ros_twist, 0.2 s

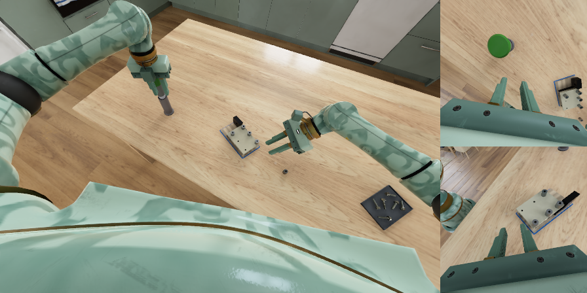R 414 -119 94, -23 67 -71, 94 33 1, 29. L 510 301 191, 0 0 -100, 19 -98 0, 29. Base. Camera 126 12 601, 45 9 -89, 19 -98 0

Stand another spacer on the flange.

right_twist: {linear: {x: -0.089, y: -0.172, z: -0.044}, angular: {x: -0.01, y: 0.00, z: 0.21}}
right_gripper: {position: 0.029}
left_twist: {linear: {x: 0.000, y: 0.000, z: 0.000}, angular: {x: 0.00, y: 0.00, z: 0.00}}
left_gripper: {position: 0.029}
cmd_vel: {linear: {x: 0.000, y: 0.000}, angular: {z: 0.00}}
